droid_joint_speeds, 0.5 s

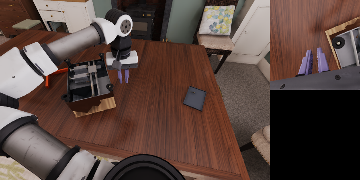R joints -81 107 74 116 67 97 122, 620 135 176, -2 0 -100, -32 95 0, 13. Torso joints 513. Base. Head 11 48. Camera 247 15 543, 66 13 -74, 19 -98 0

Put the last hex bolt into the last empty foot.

[0.26, 0.11, 0.10, -0.04, -0.09, -0.17, -1.49, 0.88, 0.002, 0.000, 0.000, 0.000, 0.00, 0.00]
